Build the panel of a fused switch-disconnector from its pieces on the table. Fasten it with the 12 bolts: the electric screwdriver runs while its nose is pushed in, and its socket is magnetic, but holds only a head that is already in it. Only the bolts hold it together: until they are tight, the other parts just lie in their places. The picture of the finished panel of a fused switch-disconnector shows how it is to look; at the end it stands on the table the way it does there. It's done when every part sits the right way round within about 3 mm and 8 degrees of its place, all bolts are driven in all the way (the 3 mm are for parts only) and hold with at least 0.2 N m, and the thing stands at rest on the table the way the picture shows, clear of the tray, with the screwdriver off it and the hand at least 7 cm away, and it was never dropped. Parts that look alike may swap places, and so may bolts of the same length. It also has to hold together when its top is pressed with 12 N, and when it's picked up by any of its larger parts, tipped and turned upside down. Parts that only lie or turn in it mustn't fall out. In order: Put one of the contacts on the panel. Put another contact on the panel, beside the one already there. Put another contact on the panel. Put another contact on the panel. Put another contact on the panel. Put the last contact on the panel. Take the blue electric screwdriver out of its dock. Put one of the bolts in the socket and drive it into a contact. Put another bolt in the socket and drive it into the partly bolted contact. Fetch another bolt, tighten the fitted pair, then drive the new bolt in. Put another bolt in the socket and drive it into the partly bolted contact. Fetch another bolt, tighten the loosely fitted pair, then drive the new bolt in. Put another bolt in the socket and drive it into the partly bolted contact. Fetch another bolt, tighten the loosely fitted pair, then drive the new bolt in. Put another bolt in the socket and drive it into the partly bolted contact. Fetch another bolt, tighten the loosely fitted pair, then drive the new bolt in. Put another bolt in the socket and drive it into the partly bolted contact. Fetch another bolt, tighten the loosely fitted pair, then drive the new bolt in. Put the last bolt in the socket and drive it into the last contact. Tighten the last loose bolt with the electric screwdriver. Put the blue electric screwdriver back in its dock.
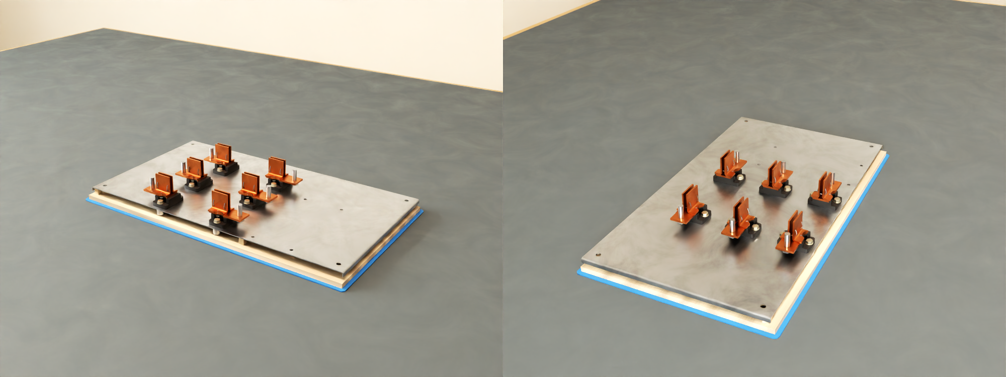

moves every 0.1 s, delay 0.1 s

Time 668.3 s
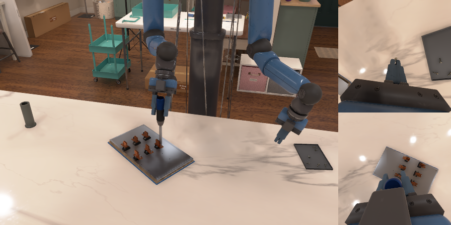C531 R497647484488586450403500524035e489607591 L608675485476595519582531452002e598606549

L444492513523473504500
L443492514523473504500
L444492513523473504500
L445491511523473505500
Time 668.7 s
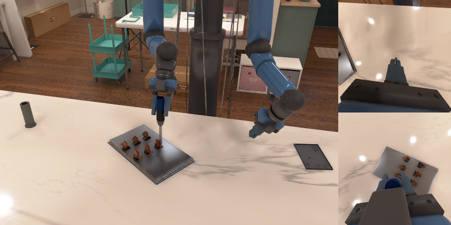C531 R497647484488586450403500524035e489607591 L583672491460584537590543502002e597606546

L445492510522473505500
L445493510522473504500
L445494509523472504500
R500503501 L445493508523472504500
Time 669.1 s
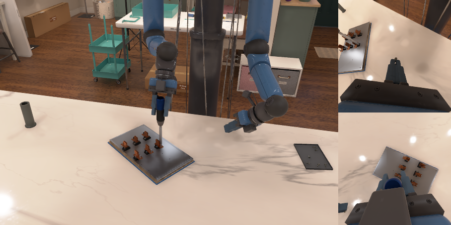C531 R497647484488586450403500524035e489607591 L559669496439567542577539550002e595606547

L445494508523472504500
L444494508522472505500
L448494507521474504500
L454494505519477504500
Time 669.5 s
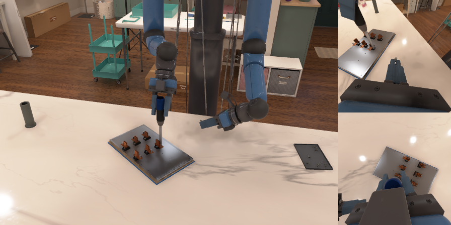C531 R497647484488586450403500524035e489607591 L538667499422552535551521583002e593607552

R500502500 L464495503514482503500
R500501500 L475497502510487502500
R500499500 L485498501506492502500
R500498500 L494499500502496501500
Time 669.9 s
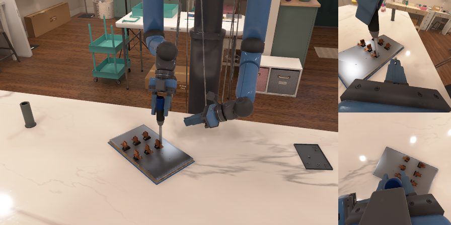C531 R497647484488586450403500524035e489607591 L522665501413543523527502596002e594607557

hold
R501498500
hold
hold
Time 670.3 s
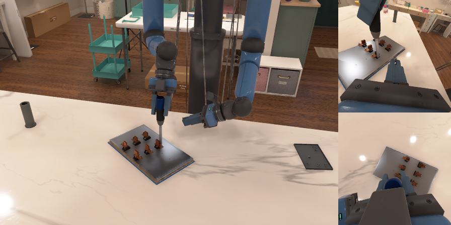C531 R497646484488586451403500524035e489607591 L520664501411541521523500597002e594607558

hold
hold
hold
hold
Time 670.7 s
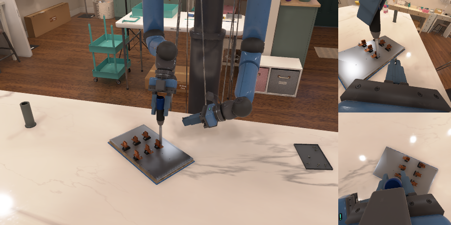C531 R497646484488586451403500524035e489607591 L520664501411541521523500597002e594607558

hold
hold
hold
hold
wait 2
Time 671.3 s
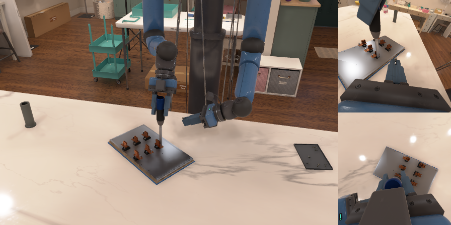C531 R497646484488586451403500524035e489607591 L520664501411541521523500597002e594607558

hold
hold
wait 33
R500496501
R500488501
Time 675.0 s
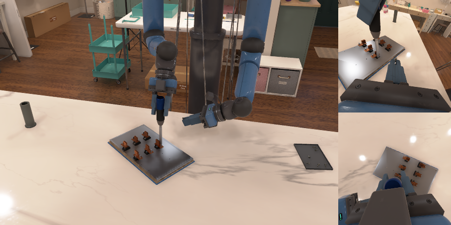C531 R497646484488586451403500524035e489607591 L520665501411541521523500597002e594607558

R501480501
R504472503
R508466505
R517464511
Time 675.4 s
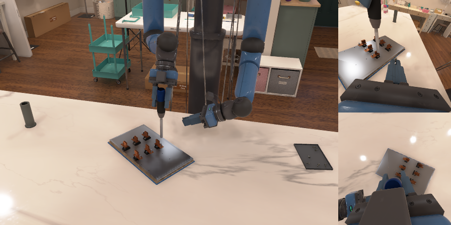C531 R498636485488586451403500524035e489607590 L520665501411541521523500597002e594607558

R526465516499500500500
R529466518
R529470518
R527478517500500499500
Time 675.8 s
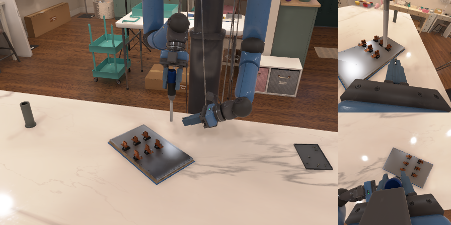C531 R509621492488586450403501523035e489607588 L520665501411541521523500597002e594607558

R523487514
R517494510
R512499507 L500500500
hold
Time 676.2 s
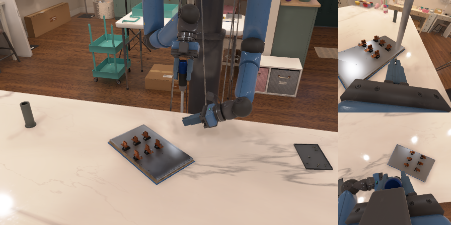C531 R518617497489586450403501524035e490607586 L520665501411541521523500597002e594607558

R501500502
hold
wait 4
L500500500500500500497
hold
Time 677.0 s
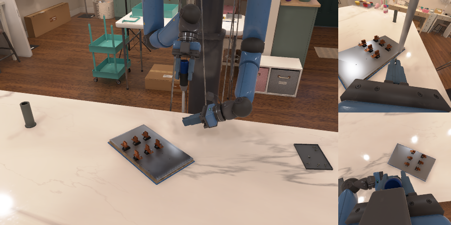C531 R519617498489586450403501523035e490607586 L521665501411541521523500597002e594607558

hold
L500499500500500500504
hold
hold
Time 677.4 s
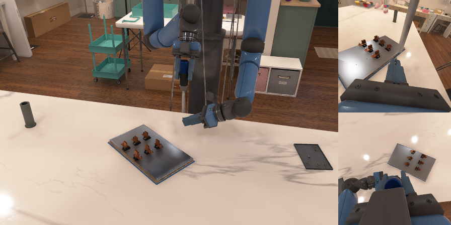C531 R519617498489586450403501523035e490607586 L520665501411541521523500597002e594607558

hold
R500499500499500500500
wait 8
L500500500500500500509
hold
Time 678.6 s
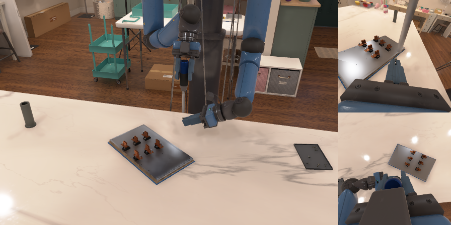C531 R519617497489585449403501523035e489607586 L520665501411541521523500597002e594607558

hold
hold
hold
L500499501500500500509
hold
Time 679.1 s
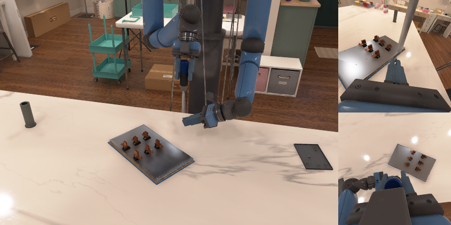C531 R519617497489585449403501523035e489607586 L520665501411541521523500597003e594607558

hold
L500500500
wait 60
R501502500
R502507499
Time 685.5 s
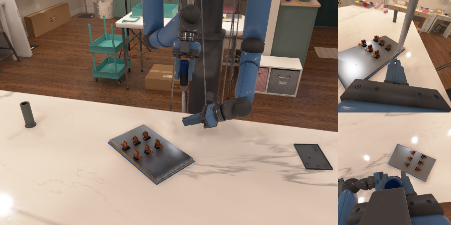C531 R519617497489585449403502523035e489607586 L520665501411541521523500597003e594607558

R501511499
R500511500
R500508501
R500505501
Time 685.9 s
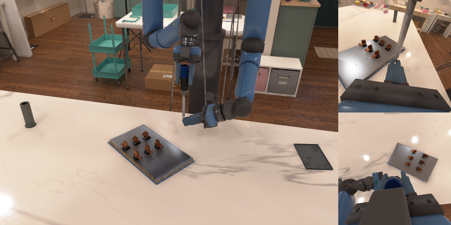C531 R519622497489585449403501523035e489607588 L520665501411541521523500597003e594607558

R500504500
R500503500
R500503500 L500499500501500504500
L499499500503500511500
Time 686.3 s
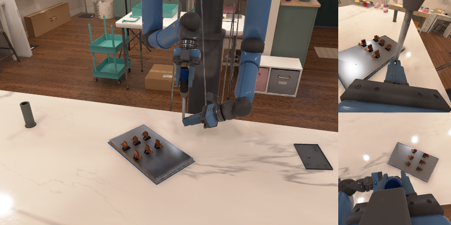C531 R519624497489585449403501524035e488607589 L520665501411541521523500597003e594607558

R499501500 L498499500504500517500
R499501501 L497498500504500518500
L497498501504500518500
L498498501505500518500
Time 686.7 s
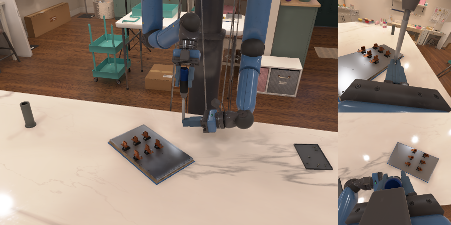C531 R519624497489585449403502524035e488607589 L520665501405521523523500597003e592606551

R500500500 L499497500504500515500
R499498500
R499497500
hold
